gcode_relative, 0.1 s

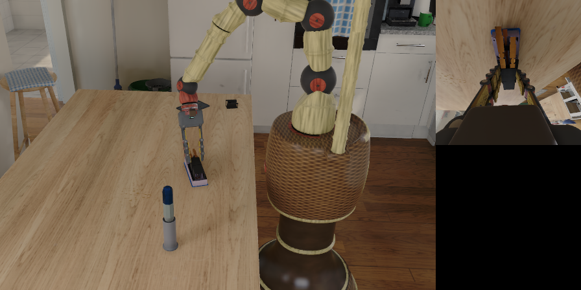R 482 54 69, -14 49 -86, -96 -28 0, 37. Base. Camera 330 1503 944, 4 -87 -49, -100 -5 1

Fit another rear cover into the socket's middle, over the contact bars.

G91 G1 X0.0 Y0.0 Z0.0 A0.0 B0.0 C0.0 S50.4
